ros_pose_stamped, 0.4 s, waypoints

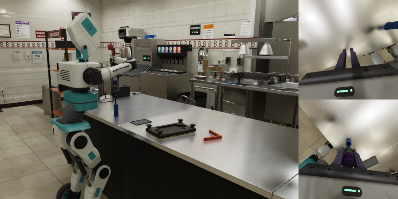R 398 80 231, 0 0 -100, 72 -69 0, 33. L 399 349 164, 0 0 -100, -25 -97 0, 17. Base. Camera -752 -1753 588, 63 75 -20, 77 -64 0
right_pose: {position: {x: 0.3982, y: 0.0797, z: 0.2311}, orientation: {x: -0.920, y: -0.391, z: -0.001, w: 0.001}}
right_gripper: {position: 0.0330}
left_pose: {position: {x: 0.3992, y: 0.3487, z: 0.1640}, orientation: {x: 0.992, y: -0.128, z: 0.001, w: 0.000}}
left_gripper: {position: 0.0166}
base: {forward: 0.0000, left: 0.0000, turn_left: 0.000}

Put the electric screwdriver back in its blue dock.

right_pose: {position: {x: 0.3984, y: 0.0796, z: 0.1827}, orientation: {x: -0.921, y: -0.390, z: -0.001, w: 0.000}}
right_gripper: {position: 0.0003}
left_pose: {position: {x: 0.3990, y: 0.3486, z: 0.1641}, orientation: {x: 0.992, y: -0.128, z: 0.001, w: 0.000}}
